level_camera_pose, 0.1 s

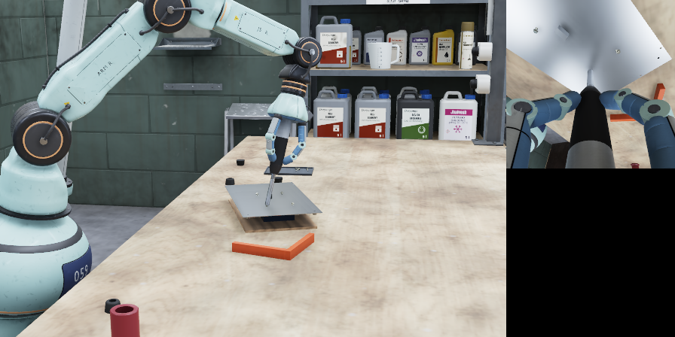R 55 330 1649, -24 95 -21, 42 -10 -90, 24, tips 0 -20 146, 16 9 146, -18 11 146. Base. Camera 1244, 0 21 98, 100 1 0
R514582662476595479542490410024t500500500i500500500m500500500 B500500500

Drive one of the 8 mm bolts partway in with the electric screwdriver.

R513582661480596481542491410009t499527484i468481473m535478471
